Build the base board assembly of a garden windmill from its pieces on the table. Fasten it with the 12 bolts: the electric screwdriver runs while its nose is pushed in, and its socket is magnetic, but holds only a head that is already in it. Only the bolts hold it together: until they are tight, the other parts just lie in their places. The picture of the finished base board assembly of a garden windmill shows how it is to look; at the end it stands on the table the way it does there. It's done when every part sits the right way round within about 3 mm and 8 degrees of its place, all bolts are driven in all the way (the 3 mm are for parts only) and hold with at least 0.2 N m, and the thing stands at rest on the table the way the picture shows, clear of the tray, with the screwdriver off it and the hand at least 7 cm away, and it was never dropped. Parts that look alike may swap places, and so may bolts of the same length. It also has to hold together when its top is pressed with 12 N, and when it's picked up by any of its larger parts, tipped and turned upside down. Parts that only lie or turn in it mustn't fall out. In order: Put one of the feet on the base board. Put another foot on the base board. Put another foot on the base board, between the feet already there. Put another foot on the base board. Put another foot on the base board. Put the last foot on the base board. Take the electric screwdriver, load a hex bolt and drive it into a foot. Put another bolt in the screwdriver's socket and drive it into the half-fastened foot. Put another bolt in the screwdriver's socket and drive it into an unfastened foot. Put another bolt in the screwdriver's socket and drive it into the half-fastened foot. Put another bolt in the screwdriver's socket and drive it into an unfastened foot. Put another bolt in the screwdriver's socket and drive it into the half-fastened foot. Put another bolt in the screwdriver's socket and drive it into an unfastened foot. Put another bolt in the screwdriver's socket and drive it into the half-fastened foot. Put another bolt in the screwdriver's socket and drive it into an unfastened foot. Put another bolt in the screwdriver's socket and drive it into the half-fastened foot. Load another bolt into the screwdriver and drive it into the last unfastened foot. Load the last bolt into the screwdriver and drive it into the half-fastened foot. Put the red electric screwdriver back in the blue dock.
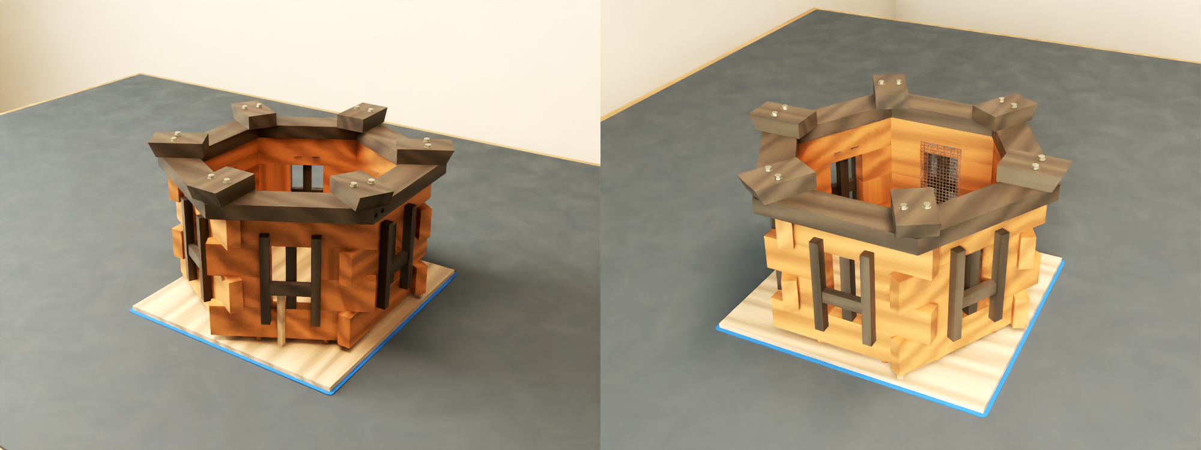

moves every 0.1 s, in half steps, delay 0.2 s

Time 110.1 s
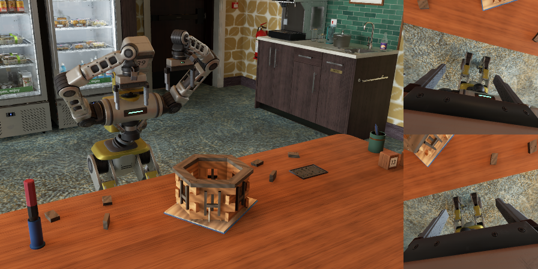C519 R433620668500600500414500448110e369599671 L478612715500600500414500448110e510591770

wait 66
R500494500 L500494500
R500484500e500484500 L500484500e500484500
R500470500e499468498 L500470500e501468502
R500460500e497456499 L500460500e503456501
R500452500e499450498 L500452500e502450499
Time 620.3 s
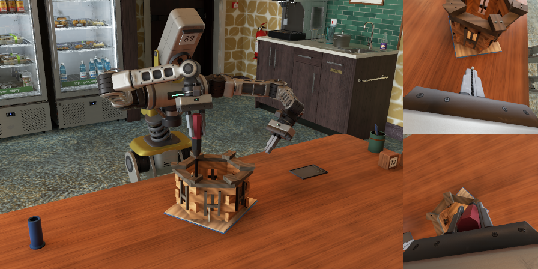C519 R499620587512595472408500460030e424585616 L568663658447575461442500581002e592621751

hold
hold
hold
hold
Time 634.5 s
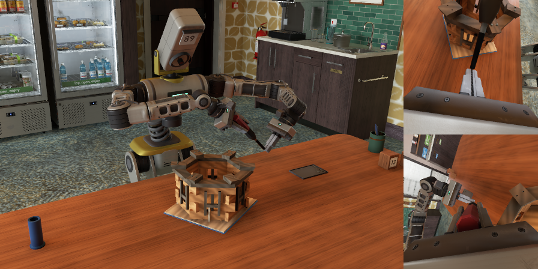C519 R545630638579556525481561423030e432611611 L567661657442575468446495584002e592621747

hold
hold
hold
L501500502500500500506
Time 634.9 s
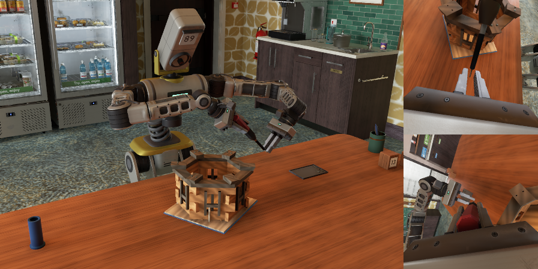C519 R545631638579556525480561423030e432611611 L567661657442575468446495584016e592621746

L503496503
L507492506
R497494497501500502500 L521490512506494499500
R493488490500502504500 L536490521513488499500
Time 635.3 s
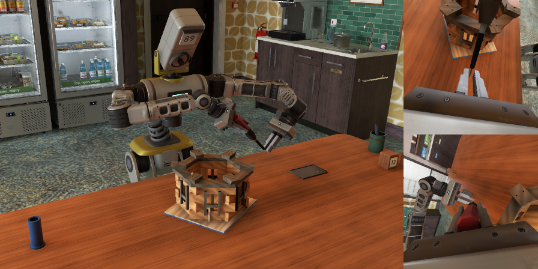C519 R545630638579556525481561423030e432611611 L568661657442575468446495584012e592621747

R488476479499506507500 L553498533521480497500
R482466466498508514500 L566508542526472495500
R478456453497512521500 L575520549532464494500
R478448442495516527500 L580528554534458493500
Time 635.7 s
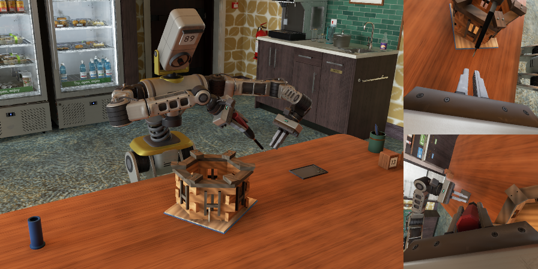C519 R543627635576561522475559423030e431609611 L577660663447580471437486576012e592620749

R477448436494518529500e514434516 L580534554535456490500
R476452434492520530500 L577538553533456489500
R477456431491522528500 L576542551530454488500
R479460430491522528500 L576544551529452487500e499494512
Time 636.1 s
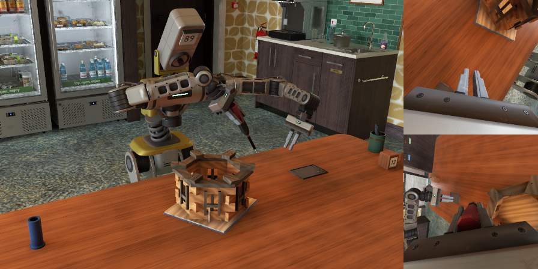C519 R538616622563577511454548425030e433597613 L594666675461589478415475547012e592618754

R482466431491522528500 L576546551528452485500
R482474431488522527500 L576548551526450484500
R482480431486522526500 L573552550522450486500
R483484433486522526500 L571554549519450485500
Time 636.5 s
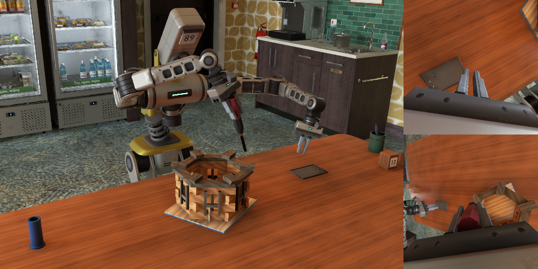C519 R533608607545589496433531432030e440585618 L612676686477596487403478507012e591618757

R484494437487522524500 L567556544518452483500
R486506440486520522500 L560558539516458482500
R487514453488516517500 L546552529511466486500
R490514469492512510500 L533542520507476490500
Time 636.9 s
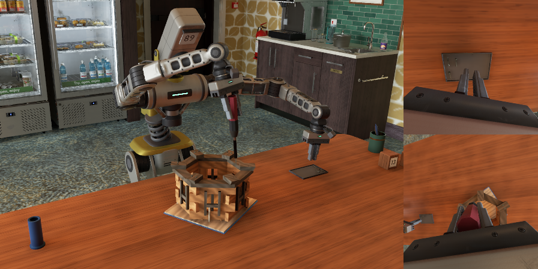C519 R529606593525595481419510442030e450580624 L627688696492600496406491468012e591620757

R494512483494506507500 L518528511504486494500
R498510492 L506516504
L503508501
R500500500 L500502500499500498500
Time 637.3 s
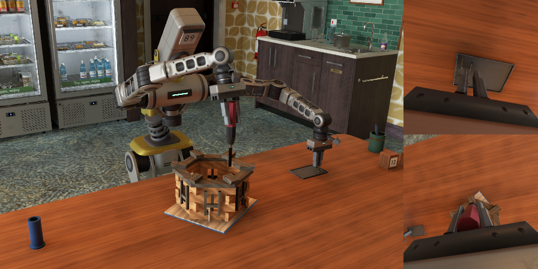C519 R527609586516595474415500448030e456581627 L633697700499600500412499453012e591622755

hold
hold
hold
hold
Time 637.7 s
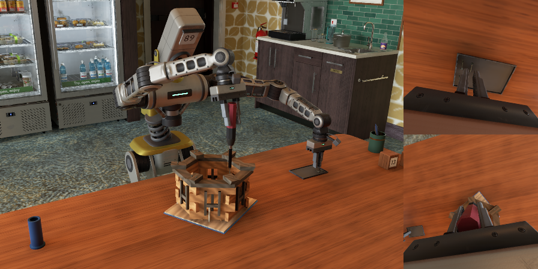C519 R527610586516595474415500448030e456581626 L633697700500600500412500453012e591623755

hold
hold
hold
hold
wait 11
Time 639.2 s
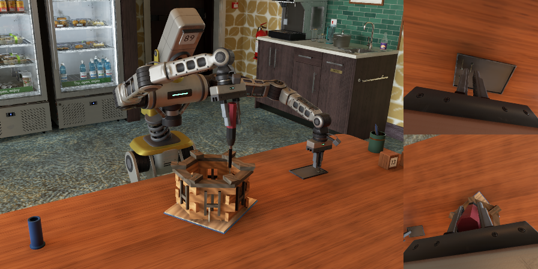C519 R527610586516595474415500448030e456581626 L633697700500600500412500453012e591623755

hold
hold
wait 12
R500502500 L500504500
R500508500 L500512500
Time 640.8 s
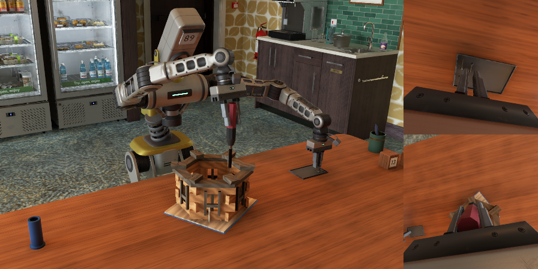C519 R527610586516595474415500448030e456581626 L633697700500600500412500453012e591623755

R500512500 L500516500
R498510501 L500518500
R499508503 L500516500
R500506500 L500512500
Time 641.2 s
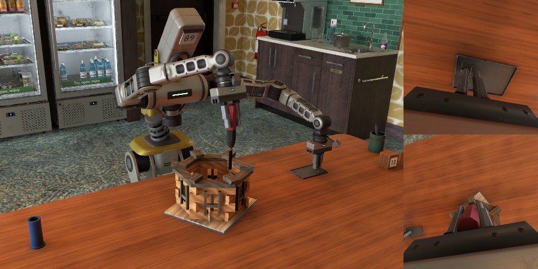C519 R528612586516595474415500448030e455582626 L634699700500600500412500453012e591623755

R500504500500504500500 L500510500e502496495
R500504500500512500500 L500508500
R498502501500516500500 L499504498
R498500501500516500500
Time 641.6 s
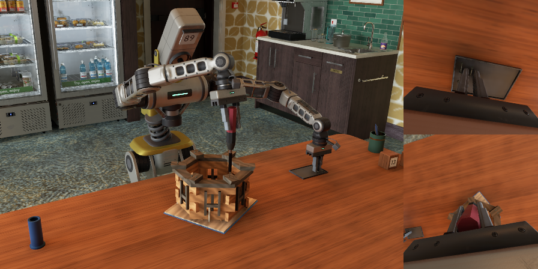C519 R527614586516595474414500449030e455583625 L633703700500600500412500453012e591624754

R500498500500514500500
R499498498500514500500 L500504500
R500498500500516500500
R501498502500516500500
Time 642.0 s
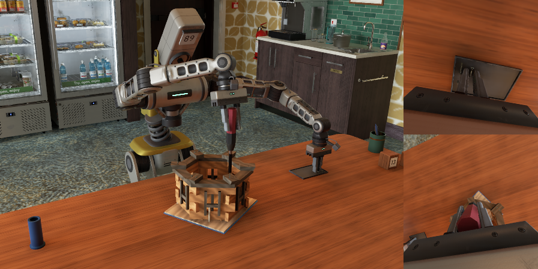C519 R527614586513595473409500459030e456583626 L634703700500600500412500453012e591624753

R502498504498516501500
R496498502500516500500
R496500500500514500500
R497500497500514500500
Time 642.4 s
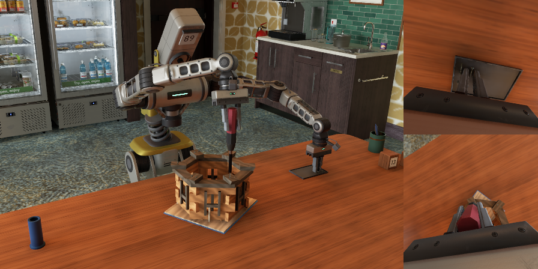C519 R527614586509595471404500471030e458582627 L634703700500600500412500453012e591624753

R499500498500516500500
R501502502501516502500
R501502502501510502500
R501500502500504500500
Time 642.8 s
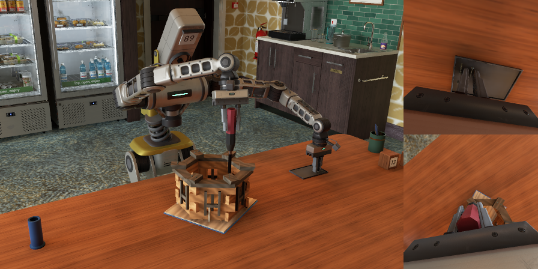C519 R526615586506595470402500482030e459582628 L634703700500600500412500453012e591624753

hold
hold
hold
hold
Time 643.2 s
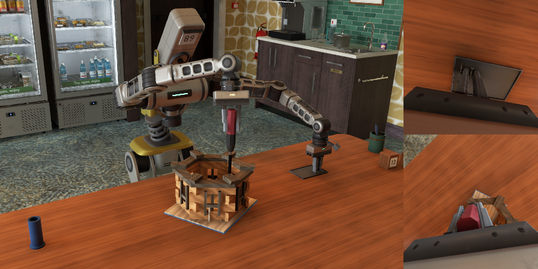C519 R526615586504595470401500487030e460583628 L634703700500600500412500453012e591624753

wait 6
L500504500500500500488
R500506500
R500514500
R500514500
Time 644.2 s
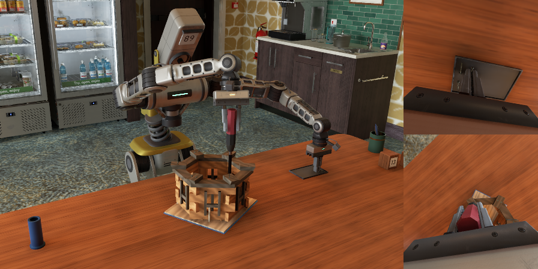C519 R526615586504595470401500487030e460583628 L634703700500600500412500453002e591624753

R500510500
R500508500
R500508500
R500512500
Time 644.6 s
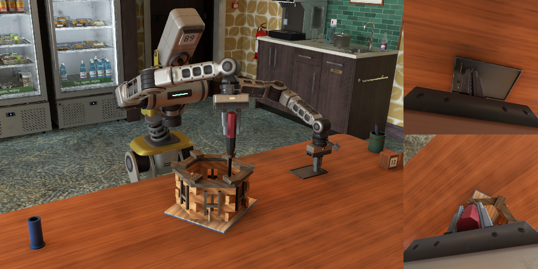C519 R526618586504595470401500487030e459584627 L634703700500600500412500453002e591624753

R502516499
R502516499
hold
hold
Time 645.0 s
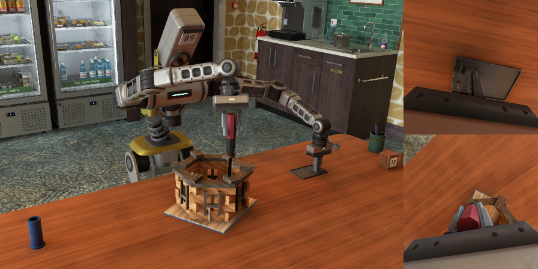C519 R526619586504595470401500487030e459584627 L634703700500600500412500453002e591624753

hold
hold
hold
hold
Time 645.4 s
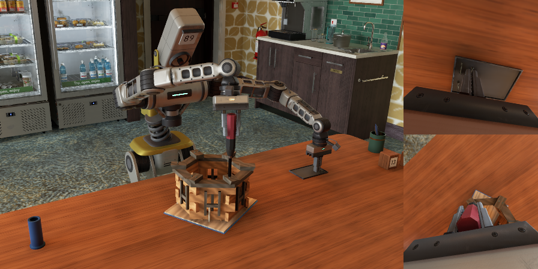C519 R526619586504595470401500487030e459584627 L634703700500600500412500453002e591624753

L498500501
L498494501
L497482497501502502500
L492470493499506503500
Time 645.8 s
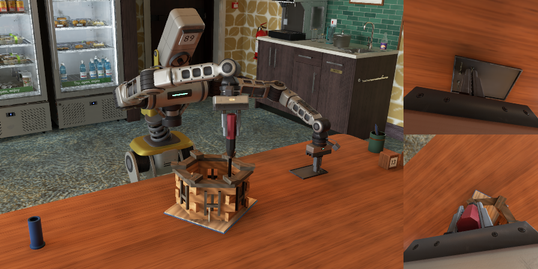C519 R526619586504595470401500487030e459584627 L633703700500600500412500453002e591624753

R500512500 L481462487495514504500
L468456477491524509500
L450452468488534512500
L435450459485542516500
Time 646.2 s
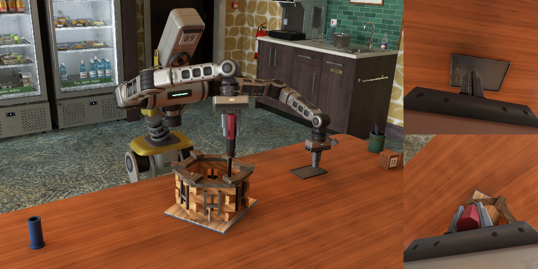C519 R526620586504595470401500487030e458584626 L630695698497600497408496460002e591622755

L428454454481546515500
L425458451478548514500
R502512499 L425460451477548513500
L424462449475546513500
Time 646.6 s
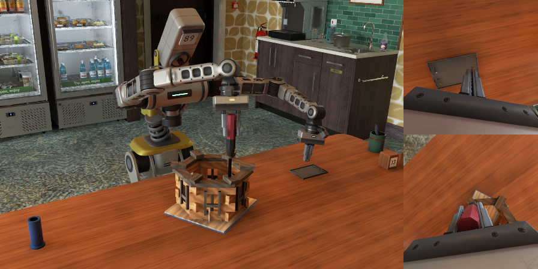C519 R526620586504595470401500487030e458584626 L616685689484598487402483493002e591620758

L423464447473546513500
L421466448471546509500e502494495
L421466448470544507500
L423466447468542506500
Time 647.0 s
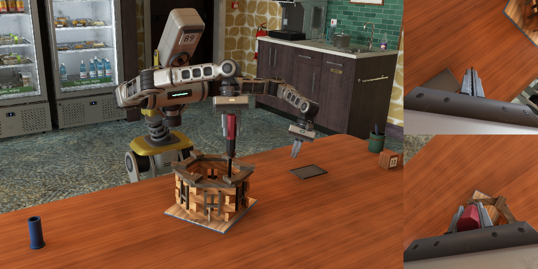C519 R526620586504595470401500487030e458584626 L598676678469592477408477532002e591620758

L421468448468542506500
L422466450465540505500
L430468453467536504500
R500512500 L442474460472530502500
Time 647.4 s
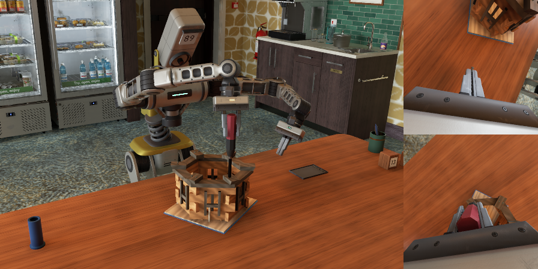C519 R526620586504595470401500487030e458584626 L581669666456584467425486565002e591620755

L460482470478522501500
L474488481486514502500
L487494491
hold
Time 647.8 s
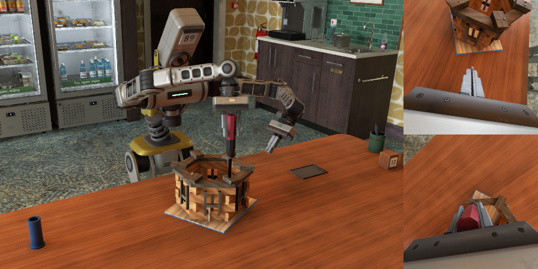C519 R526620586504595470401500487030e458584626 L569663659448576462440499580002e592621752

L502500499500500500500
L502500499
R502512499
hold
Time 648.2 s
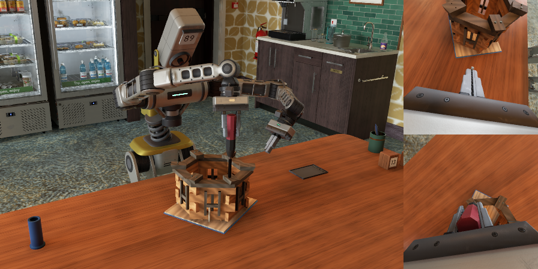C519 R526620586504595470401500487030e458584626 L568663658447575461441500581002e592622751

hold
hold
hold
hold
